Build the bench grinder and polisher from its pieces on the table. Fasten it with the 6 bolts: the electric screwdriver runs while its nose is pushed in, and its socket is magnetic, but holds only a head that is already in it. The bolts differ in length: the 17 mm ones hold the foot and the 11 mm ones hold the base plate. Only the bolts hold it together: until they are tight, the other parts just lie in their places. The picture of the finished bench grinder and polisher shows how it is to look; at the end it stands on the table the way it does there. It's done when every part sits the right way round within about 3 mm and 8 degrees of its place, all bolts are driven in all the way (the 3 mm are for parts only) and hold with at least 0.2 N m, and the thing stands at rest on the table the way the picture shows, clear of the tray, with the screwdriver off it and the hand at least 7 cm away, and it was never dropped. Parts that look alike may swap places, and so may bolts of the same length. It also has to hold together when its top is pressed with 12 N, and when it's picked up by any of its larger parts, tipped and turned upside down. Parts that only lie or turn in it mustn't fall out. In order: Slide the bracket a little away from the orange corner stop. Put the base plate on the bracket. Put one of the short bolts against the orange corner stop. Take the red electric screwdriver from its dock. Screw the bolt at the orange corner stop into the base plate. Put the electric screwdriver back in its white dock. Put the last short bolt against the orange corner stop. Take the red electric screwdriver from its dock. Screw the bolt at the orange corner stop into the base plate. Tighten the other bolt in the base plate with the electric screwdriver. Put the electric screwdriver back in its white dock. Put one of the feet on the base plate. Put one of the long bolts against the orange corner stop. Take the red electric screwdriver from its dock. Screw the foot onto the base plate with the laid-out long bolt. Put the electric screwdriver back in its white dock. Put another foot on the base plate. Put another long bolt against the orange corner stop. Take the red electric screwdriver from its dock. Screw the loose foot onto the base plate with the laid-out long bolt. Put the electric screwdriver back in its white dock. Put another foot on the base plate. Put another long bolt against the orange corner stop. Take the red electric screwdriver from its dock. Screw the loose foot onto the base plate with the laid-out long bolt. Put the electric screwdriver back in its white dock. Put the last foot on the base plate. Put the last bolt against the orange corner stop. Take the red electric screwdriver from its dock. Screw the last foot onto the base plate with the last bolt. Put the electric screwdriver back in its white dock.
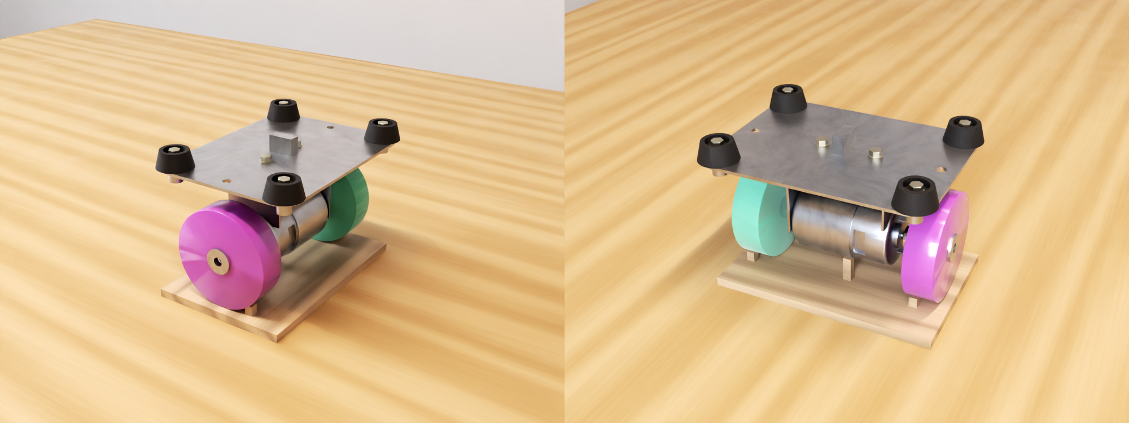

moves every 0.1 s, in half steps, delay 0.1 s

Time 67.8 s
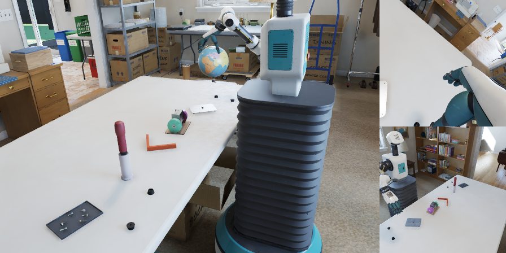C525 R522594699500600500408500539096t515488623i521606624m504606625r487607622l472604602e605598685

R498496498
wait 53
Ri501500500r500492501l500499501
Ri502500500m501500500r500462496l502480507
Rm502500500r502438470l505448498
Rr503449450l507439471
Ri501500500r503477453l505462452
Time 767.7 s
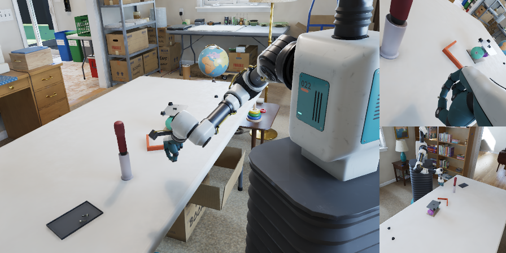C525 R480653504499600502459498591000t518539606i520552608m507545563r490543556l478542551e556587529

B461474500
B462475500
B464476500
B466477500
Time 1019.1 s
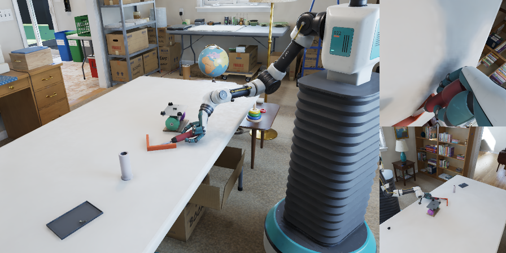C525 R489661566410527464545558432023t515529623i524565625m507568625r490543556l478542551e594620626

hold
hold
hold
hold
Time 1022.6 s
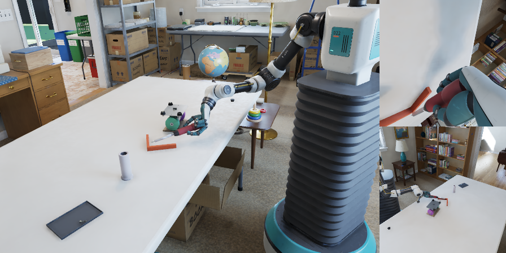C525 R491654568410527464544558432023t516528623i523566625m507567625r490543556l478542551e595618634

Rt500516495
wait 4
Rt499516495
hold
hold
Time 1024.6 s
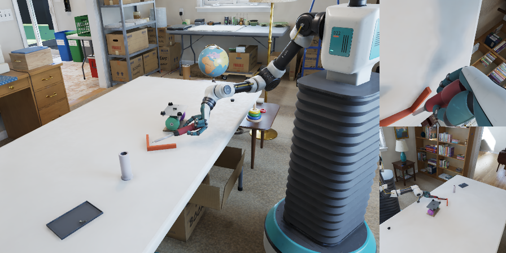C525 R491653568410527464544558432023t516529623i523565625m507567625r490543556l478542551e595618634

R500472500500502500500t499516495
R496458497496504497500
R493444496493508493500
R486430497490514488500
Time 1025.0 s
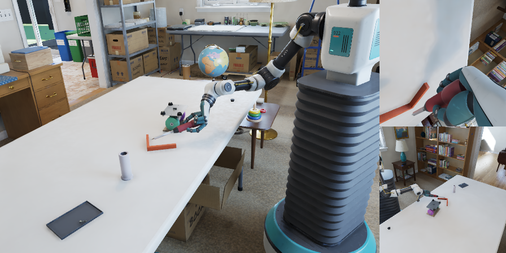C525 R490647568410528466544557430023t516529623i523565625m507567625r490543556l478542551e593616636

R482426496487520483500
R478420496482526478500
R480422498481530474500
R481420504479534471500
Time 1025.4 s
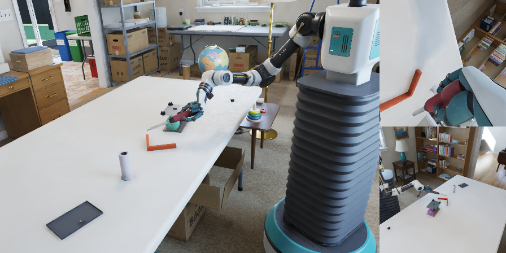C525 R485633568410538477539542418023t516528623i523565625m507567625r490543556l478542551e586612635

R484426507479534471500
R485430511479536471500
R489436514479536471500
R493440515479536471500
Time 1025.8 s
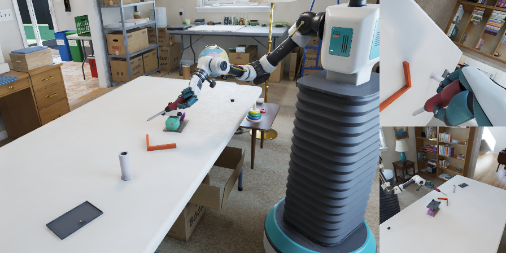C525 R482619571416554492523522405023t516528623i523565625m507567625r490543556l478542551e580607635

R495444515481536474500
R496446518479538473500
R498452520479538473500
R500456520479538473500t499516495
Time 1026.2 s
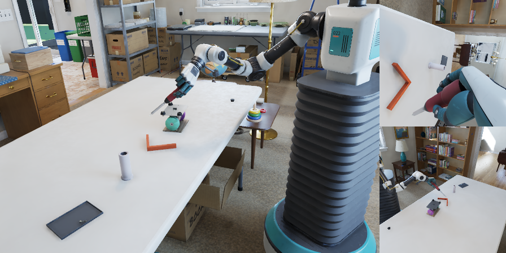C525 R480609575429570504500505400023t516528623i523565625m507567625r490543556l478542551e575602635

R500458520479538473500
R500460520481540474500
R500462520481540474500
R502464521480540476500
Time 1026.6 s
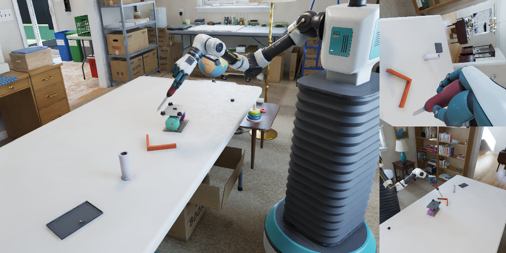C525 R480603580446584510471493404023t515528623i523565625m507567625r490543556l478542551e571598635

R502466523479540475500
R502468523478540477500
R501470525480542478500
R501472525480542478500
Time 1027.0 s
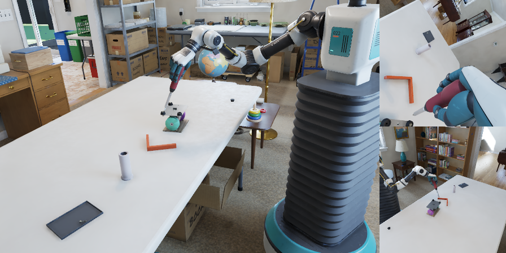C525 R481597585465593509443486419023t515528623i523565625m507567625r490543556l478542551e569594636

R502472523480542478500
R502476523482542480500
R501476525482540480500
R502484523483536482500
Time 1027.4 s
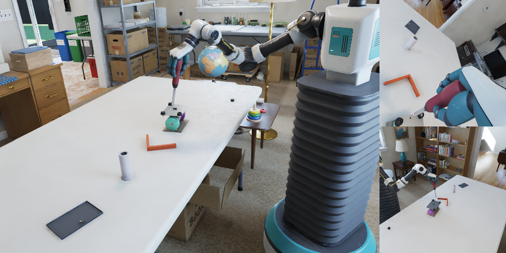C525 R481593590482598503419487442023t515528623i523565625m507567625r490543556l478542551e567591637

R502492519486532487500
R502504513490524490500
R502512509493514493500
R503516505t501516495
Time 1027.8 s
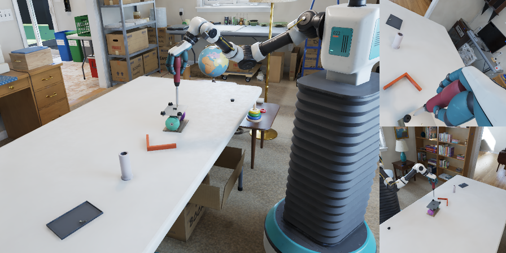C525 R481594593492600496408491461023t515528623i523565625m507567625r490543556l478542551e567590638

R504516501500502500500
R504510499
R504506499
Rt502517495
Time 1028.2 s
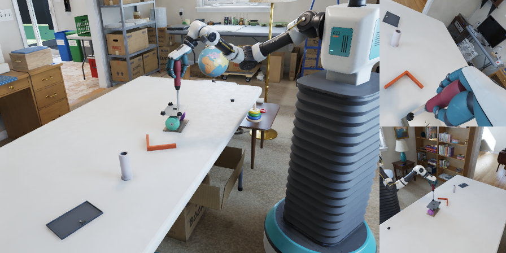C525 R481598594493600495408492463023t515528623i523565625m507567625r490543556l478542551e568591639

R502496498
hold
hold
hold
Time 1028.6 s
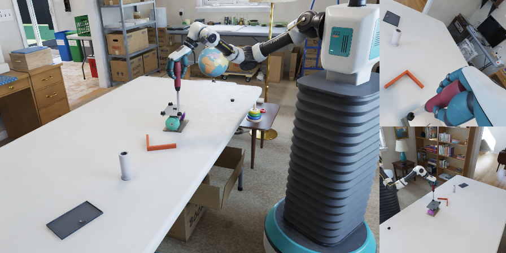C525 R481599594493600495408492463023t515528624i523565625m506567625r490543556l478542551e568591639

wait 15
Rt502517495
hold
hold
hold
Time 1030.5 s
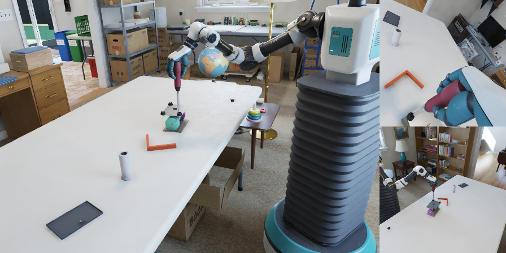C525 R481599594493600495408492463023t516528624i523565625m506567625r490543556l478542551e568591639

hold
hold
hold
Rt501517495
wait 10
Ri499493498
hold
R504494499
R504496499
R506498499
Rt500517495
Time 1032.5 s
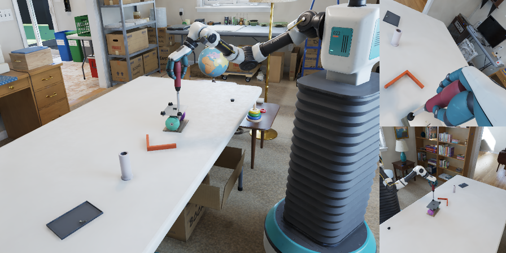C525 R481599593493600495408492463023t516528624i523565625m506567625r490543556l478542551e569592639

R504496499
R504496499
R506498499
R506498501t501517495
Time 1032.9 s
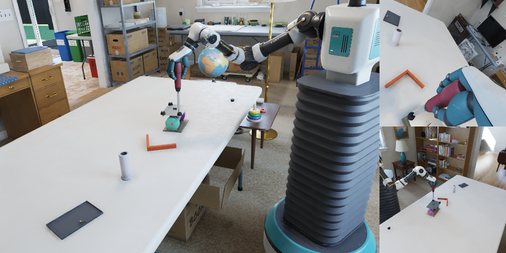C525 R481600593493600495408492463023t516528624i523565625m506567625r490543556l478542551e569592640

hold
R504498501
R504500499
hold
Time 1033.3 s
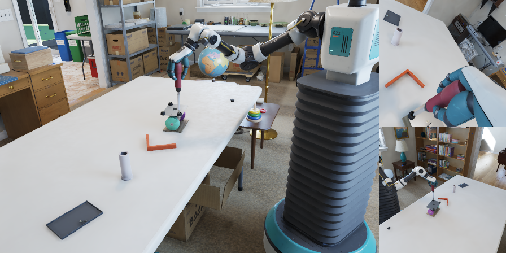C525 R482600594493600495408492463023t516528624i523565625m506567625r490543556l478542551e569592641

R502498498
R502494498
hold
hold
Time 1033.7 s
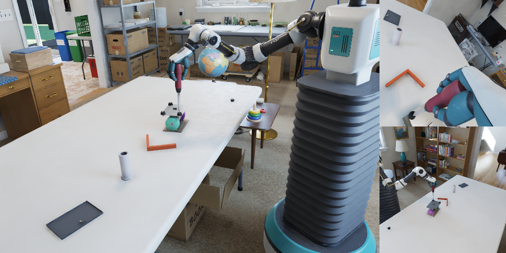C525 R482601594493600495408492463023t516528624i523565625m506567625r490543556l478542551e569592640

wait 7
R504492499
R504490499
R502490500
R502490500
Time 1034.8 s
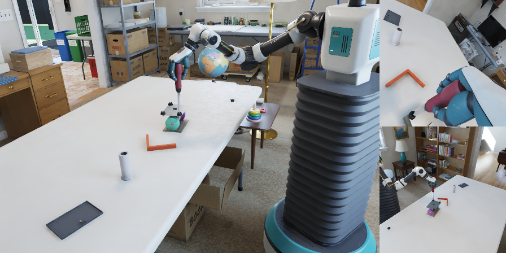C525 R482600594493600495408492463023t516528624i523565625m506567625r490543556l478542551e569592640

hold
hold
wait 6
R503494496
hold
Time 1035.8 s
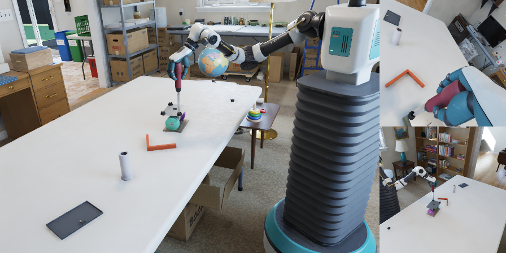C525 R482600593493600495408492463023t516528624i523565625m506567625r490543556l478542551e569592640

R503496496
R504498499
R504498499
R504498501
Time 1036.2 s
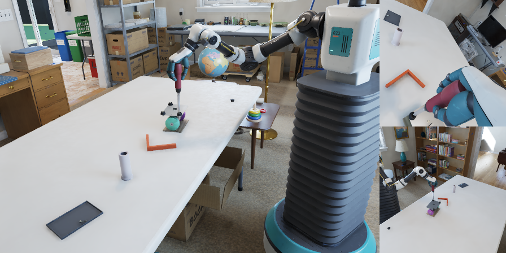C525 R482601593493600495408492463023t516528624i523565625m506567625r490543556l478542551e569592640

R502498498
R502494498
hold
hold
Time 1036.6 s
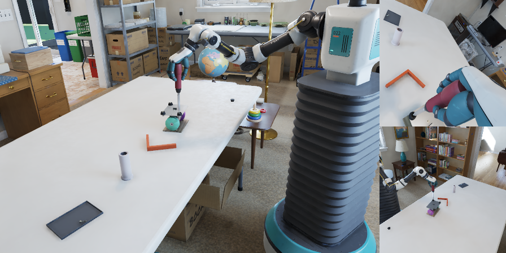C525 R482601593493600495408492463023t516528624i523565625m506567625r490543556l478542551e569592639

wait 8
R504492501
R504490501
Rt501518495
R502490498
